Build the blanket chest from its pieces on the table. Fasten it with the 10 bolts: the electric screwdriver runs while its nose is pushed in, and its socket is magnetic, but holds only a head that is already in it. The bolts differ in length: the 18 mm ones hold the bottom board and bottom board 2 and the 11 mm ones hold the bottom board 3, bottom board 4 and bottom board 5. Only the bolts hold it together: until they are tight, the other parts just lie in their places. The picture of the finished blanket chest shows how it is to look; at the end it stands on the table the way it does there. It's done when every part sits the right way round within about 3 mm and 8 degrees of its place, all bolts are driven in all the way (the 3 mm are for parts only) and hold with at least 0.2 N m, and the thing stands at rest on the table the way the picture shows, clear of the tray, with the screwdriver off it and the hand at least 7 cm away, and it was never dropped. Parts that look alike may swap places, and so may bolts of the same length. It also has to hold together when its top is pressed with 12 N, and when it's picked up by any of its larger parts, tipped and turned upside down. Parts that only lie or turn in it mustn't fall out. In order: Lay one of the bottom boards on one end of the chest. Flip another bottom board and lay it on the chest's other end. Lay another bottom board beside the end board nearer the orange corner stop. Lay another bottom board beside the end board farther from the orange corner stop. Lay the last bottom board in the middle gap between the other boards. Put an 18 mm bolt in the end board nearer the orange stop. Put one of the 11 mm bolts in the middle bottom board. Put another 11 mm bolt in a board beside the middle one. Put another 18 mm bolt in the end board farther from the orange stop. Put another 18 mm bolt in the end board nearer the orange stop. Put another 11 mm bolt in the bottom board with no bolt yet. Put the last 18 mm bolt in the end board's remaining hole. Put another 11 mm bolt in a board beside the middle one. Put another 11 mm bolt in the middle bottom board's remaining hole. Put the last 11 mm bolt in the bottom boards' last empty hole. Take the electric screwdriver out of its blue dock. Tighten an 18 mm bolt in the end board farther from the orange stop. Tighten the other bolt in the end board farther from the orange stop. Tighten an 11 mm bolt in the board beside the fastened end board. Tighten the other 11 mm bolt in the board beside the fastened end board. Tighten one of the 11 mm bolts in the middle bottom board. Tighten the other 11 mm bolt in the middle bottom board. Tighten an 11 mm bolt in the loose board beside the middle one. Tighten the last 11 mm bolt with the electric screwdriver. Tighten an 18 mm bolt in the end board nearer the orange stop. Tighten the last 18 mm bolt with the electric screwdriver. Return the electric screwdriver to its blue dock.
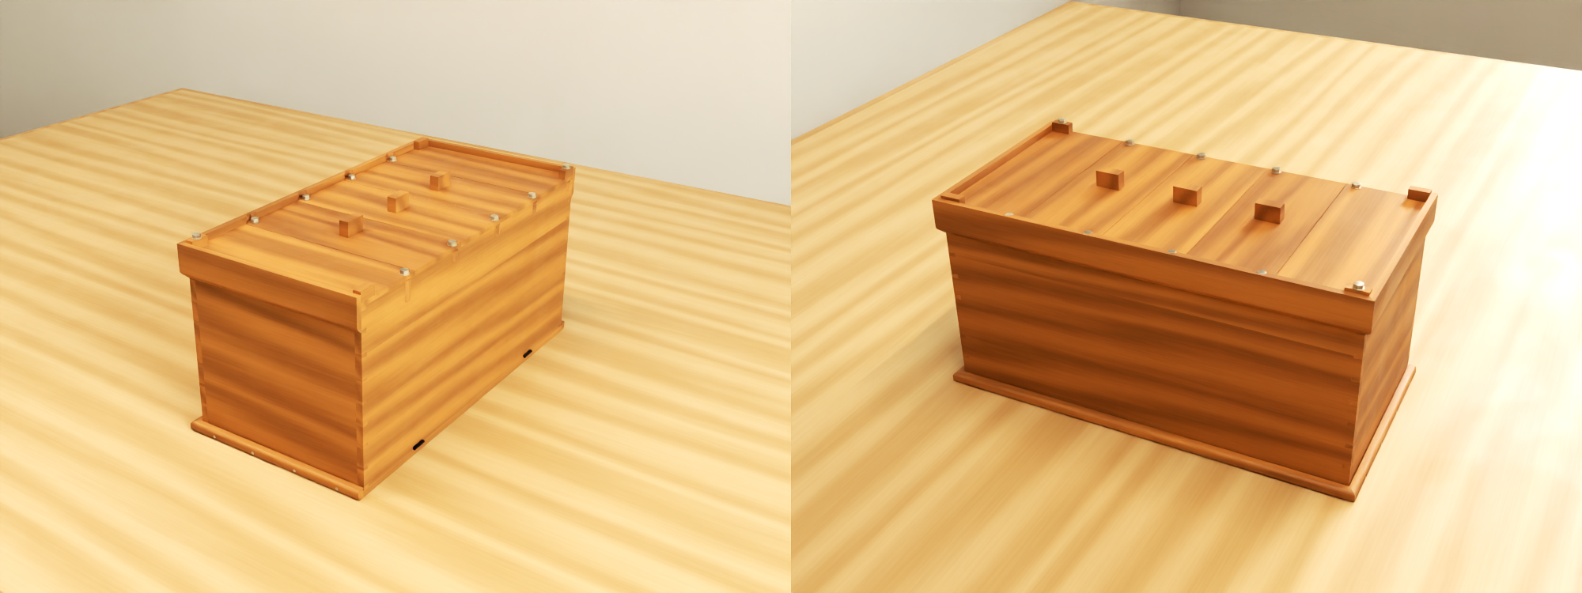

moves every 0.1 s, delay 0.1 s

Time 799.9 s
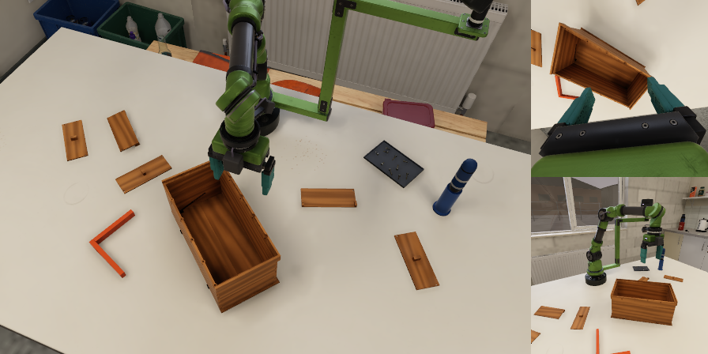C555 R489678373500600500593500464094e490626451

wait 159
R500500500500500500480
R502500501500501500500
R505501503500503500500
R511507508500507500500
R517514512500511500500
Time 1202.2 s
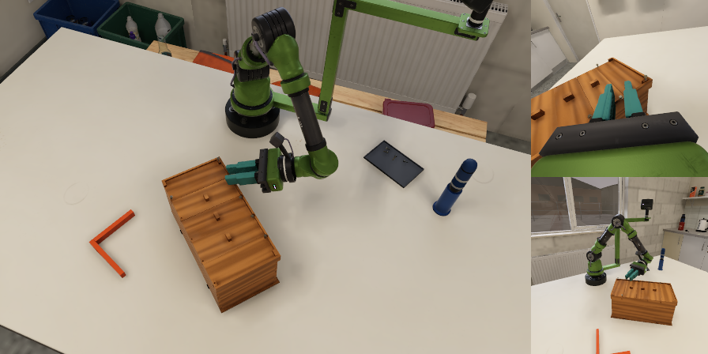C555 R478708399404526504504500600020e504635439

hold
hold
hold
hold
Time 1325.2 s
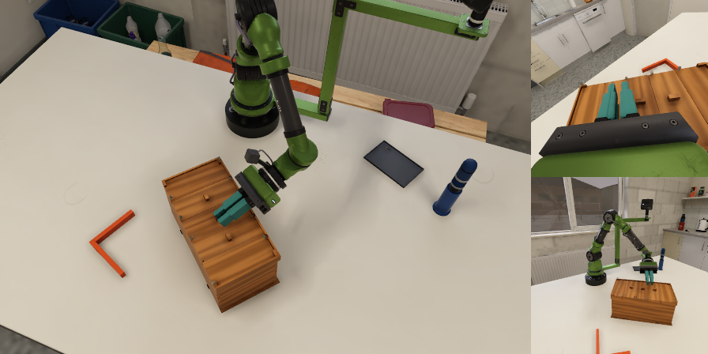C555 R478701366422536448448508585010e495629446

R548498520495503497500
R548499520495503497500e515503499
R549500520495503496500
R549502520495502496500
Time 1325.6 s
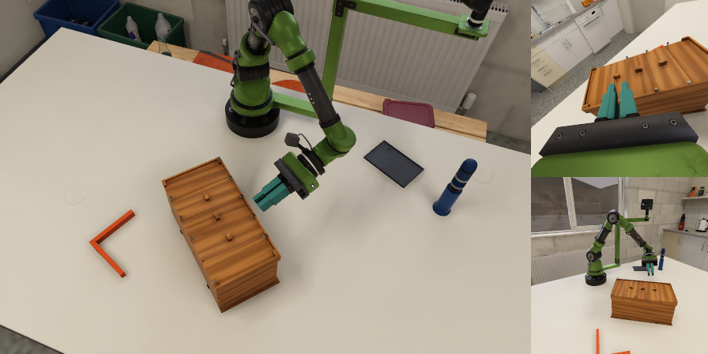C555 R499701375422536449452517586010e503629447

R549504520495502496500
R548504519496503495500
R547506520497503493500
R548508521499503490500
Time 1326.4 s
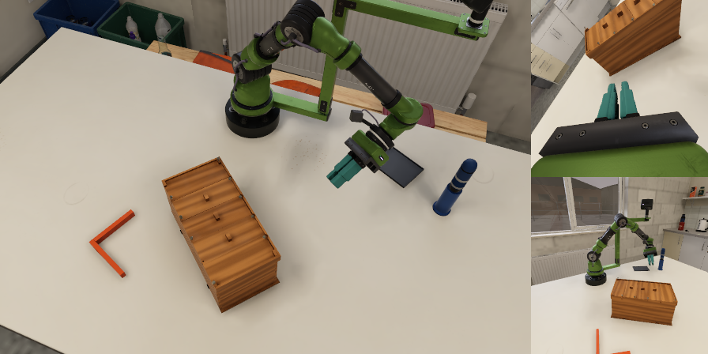C555 R542707394431556454468533589010e519635446

R548515525507505477500
R548516526507505477500
R548517528508506476500
R548518529509506476500
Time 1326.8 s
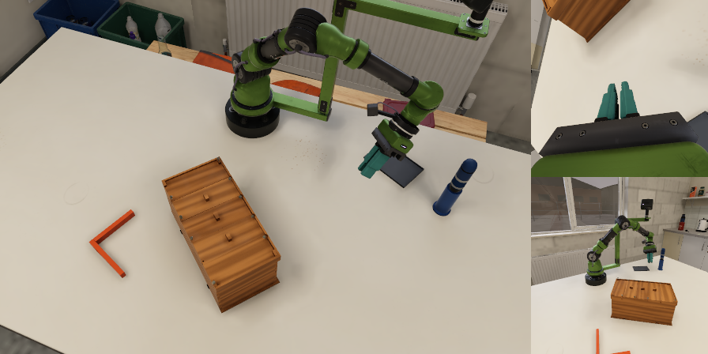C555 R564713406452581466486531594010e521638442

R547519530510507475500e496511484
R546519532511508474500
R543520534511509474500
R539521537511510477500
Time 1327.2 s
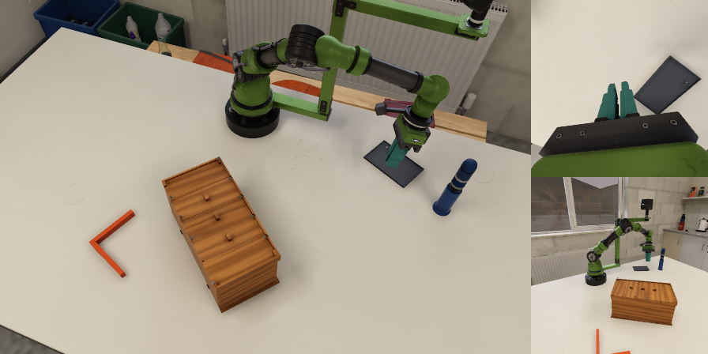C555 R584721420482597484506517598010e520643437

R533522540509511481500e499514486
R526523541507511486500
R517524541504511492500
R508525539502510496500
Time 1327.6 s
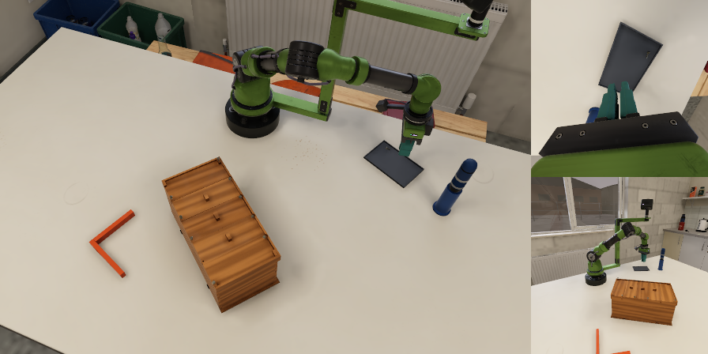C555 R597731438505600497525502597010e521648431

R499524533501508498500
R494520525500505499500
R494515516500502500500
R495510508e501505497
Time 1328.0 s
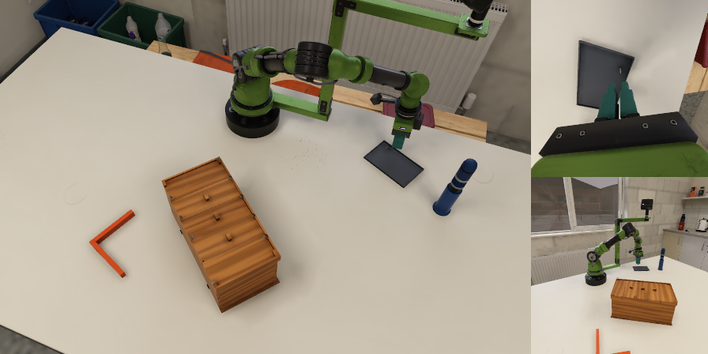C555 R597741451507600497535500594010e525649433

hold
R499501500
hold
hold
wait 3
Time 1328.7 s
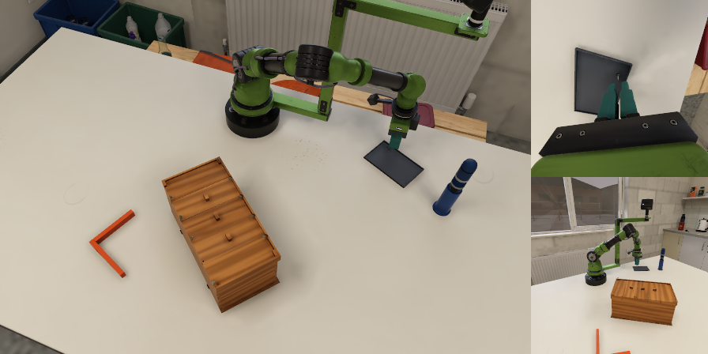C555 R596743453507600497535500594010e526651432

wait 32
R500500500501500501500
R498501501502498505500
R495503502502496510500
R491505503504493516500
R488505504506491520500
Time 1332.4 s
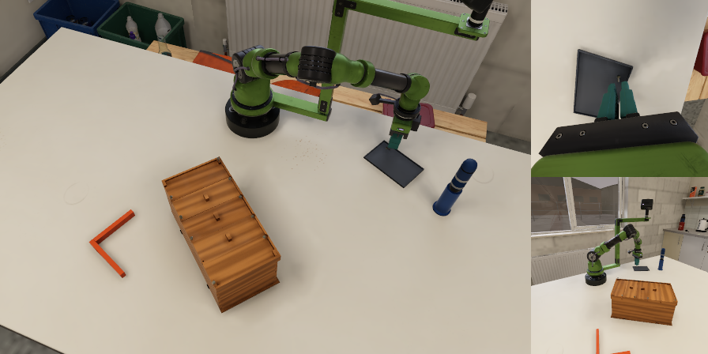C555 R595743453499600500532501595010e528652433

R489506504506492520500e523520504
R491507503505493516500e519523500
R494508502503496510500e512519497
R497507501501498505500
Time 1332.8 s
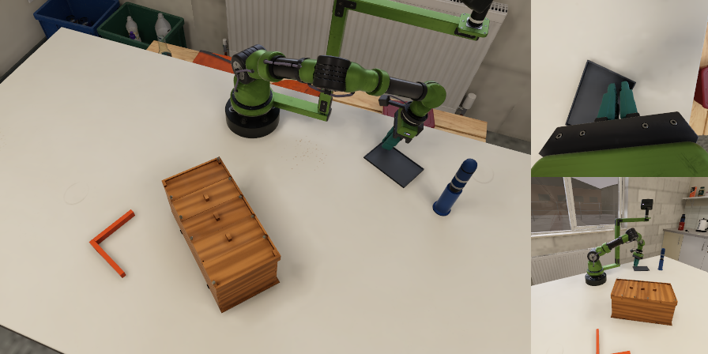C555 R590746454471596506520500598010e537660434

R499505500e503509497
R500504499500500500490
hold
hold
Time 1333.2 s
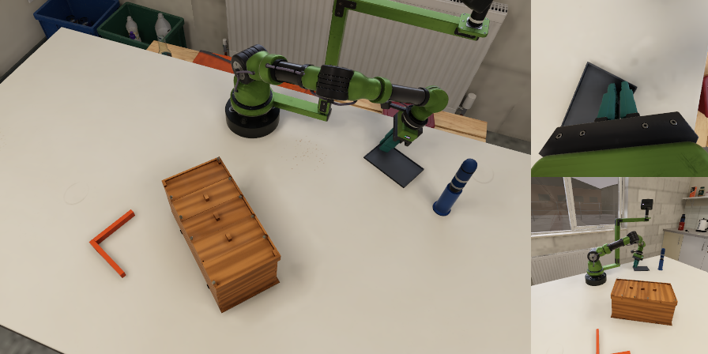C555 R589748454467594507519500598010e539665433

hold
hold
hold
hold
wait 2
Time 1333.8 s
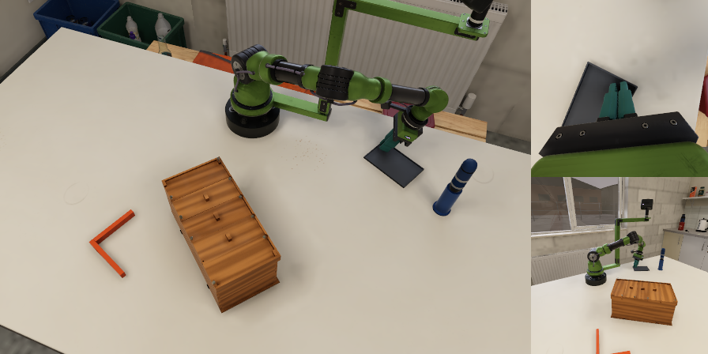C555 R589748454467594506519500598006e539664433

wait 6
R500499500
R500497500
R502495496
R504495493
R505499493e502505498
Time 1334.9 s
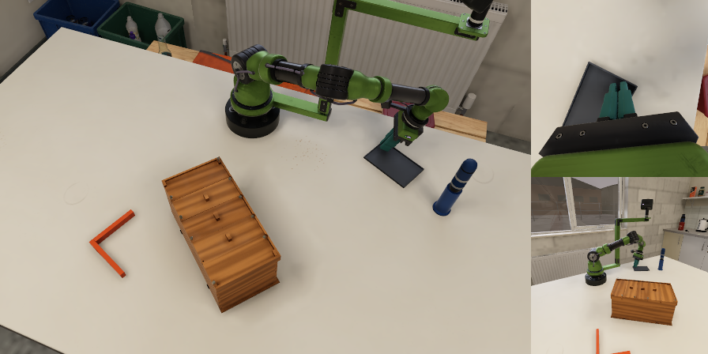C555 R590747454467594507519500598006e539664433

R504503494
R502505496e501509496
R501504499500500500515
R500502500500500500506e500505497
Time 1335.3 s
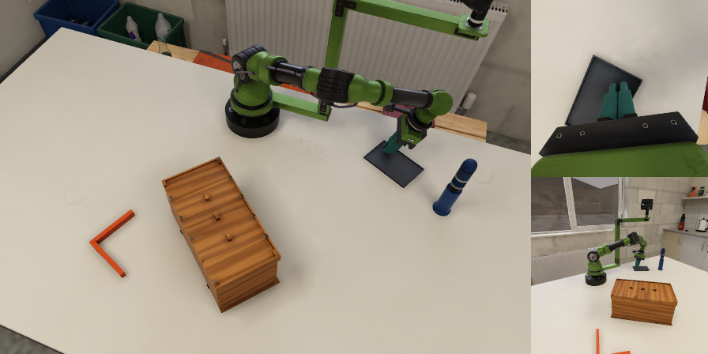C555 R591748451467594507519500598006e539667432

hold
hold
hold
R500500500
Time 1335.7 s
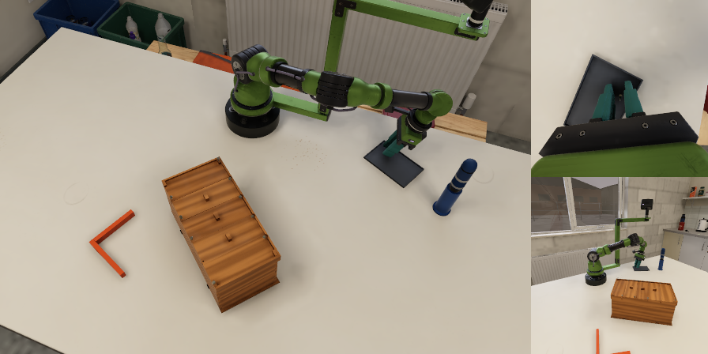C555 R591748451467594507519500598016e539668431

hold
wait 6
R500497500
R501495500499500499503
R503493499499502496500
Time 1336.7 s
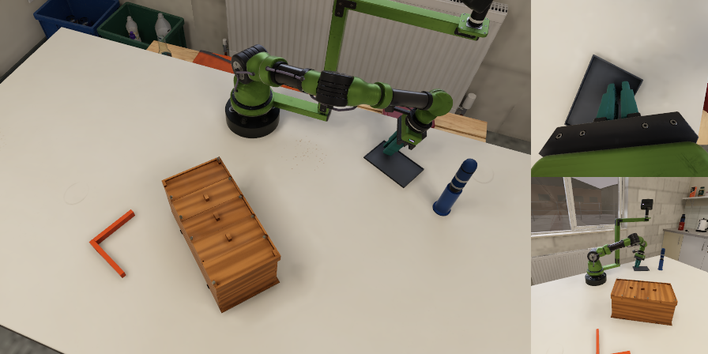C555 R591747451467594506519500598012e539667431

R504492499498504492500
R507493498496507487500
R510495497495509483495
R511496497494509482500e478494488
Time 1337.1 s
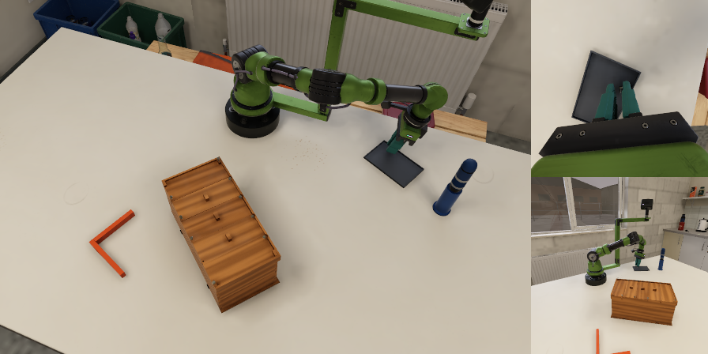C555 R594744450482598504527501596015e534664429

R510496497495509483500
R507497497496507487505
R505498498497504492500
R503499499499502496500
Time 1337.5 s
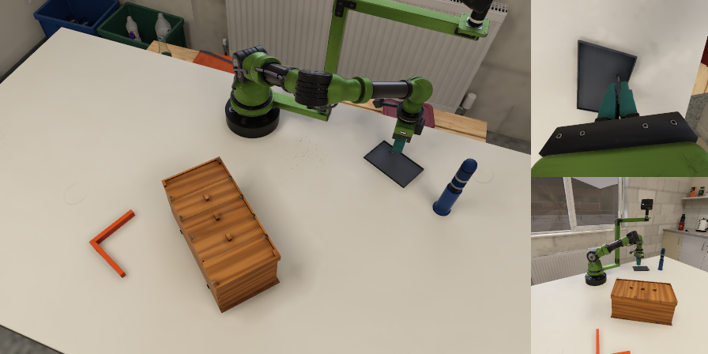C555 R598743449505600498538500593009e526661425

hold
hold
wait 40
R499501500500501500500
R496502502500502500500
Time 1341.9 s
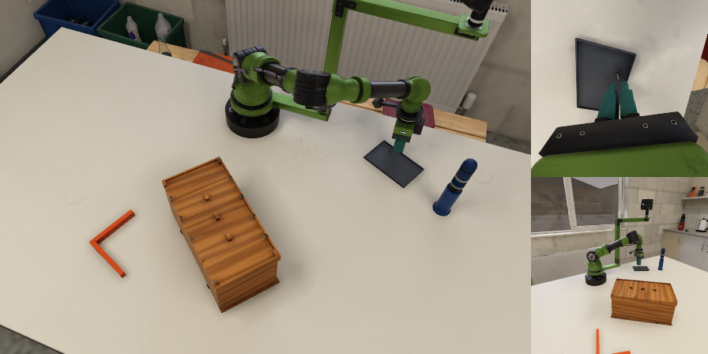C555 R598743449507600497539500592010e525661425

R493504504500505500500
R489505506500508500500
R487507506500510500500
R488508506500509500500
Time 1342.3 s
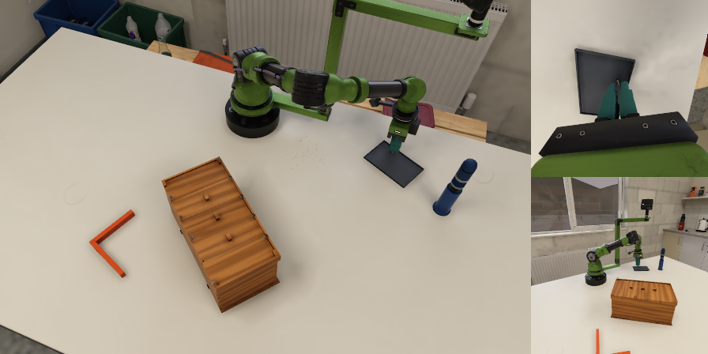C555 R595744451507600497546500589010e524660424

R491509504500506500500
R495508502500503500500
R499507501
R500505501
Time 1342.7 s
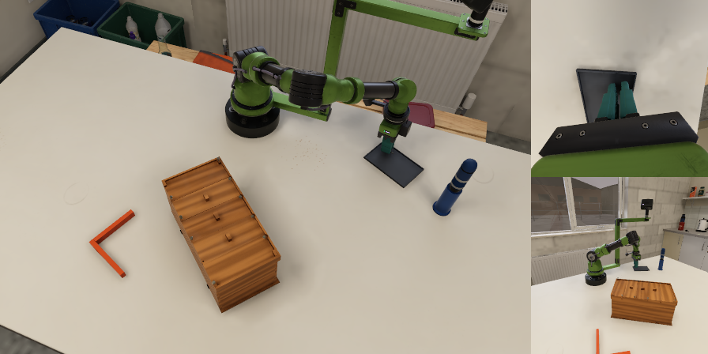C555 R591748452507600496554500584010e523660423

R500503500
R500501500
R500501500500500500490
hold
